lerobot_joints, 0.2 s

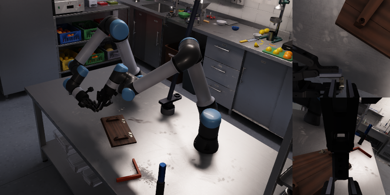R joints -11 20 118 87 26 9, 503 -147 883, -18 95 -27, 87 28 42, 21. L joints 45 24 104 155 103 -124, 480 -119 911, 47 -16 -87, -17 95 -26, 16. Camera 1267 1269 1892, -56 -67 -50, -79 62 5
{"right_j1.pos": -10.7, "right_j2.pos": 20.4, "right_j3.pos": 118.3, "right_j4.pos": 86.6, "right_j5.pos": 26.2, "right_j6.pos": 9.4, "right_grip.pos": 25, "left_j1.pos": 45.3, "left_j2.pos": 23.7, "left_j3.pos": 103.7, "left_j4.pos": 154.6, "left_j5.pos": 102.8, "left_j6.pos": -123.9, "left_grip.pos": 19}

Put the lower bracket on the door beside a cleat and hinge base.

{"right_j1.pos": -10.7, "right_j2.pos": 20.4, "right_j3.pos": 118.3, "right_j4.pos": 86.6, "right_j5.pos": 26.2, "right_j6.pos": 9.3, "right_grip.pos": 1, "left_j1.pos": 45.4, "left_j2.pos": 23.7, "left_j3.pos": 103.7, "left_j4.pos": 154.5, "left_j5.pos": 102.8, "left_j6.pos": -123.9, "left_grip.pos": 0}
